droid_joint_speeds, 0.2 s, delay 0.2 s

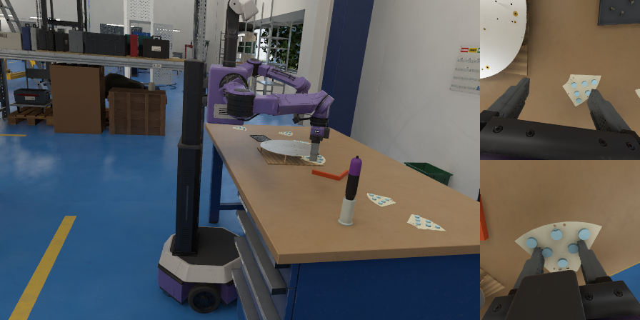R joints 128 94 52 121 -56 -111 80, 394 -410 147, 0 1 -100, -29 -96 -1, 57. L joints 121 63 52 108 -52 -92 71, 481 304 149, 0 0 -100, -6 100 0, 94. Torso joints 707. Base. Camera 0 -1747 523, 8 95 -29, 100 -5 8

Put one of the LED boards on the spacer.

[-0.15, -0.52, 0.08, -0.23, 0.13, 0.28, -0.19, 0.50, 0.23, 0.44, -0.10, 0.18, 0.01, -0.31, 0.17, 0.00, -0.022, -0.002, 0.000, 0.00]
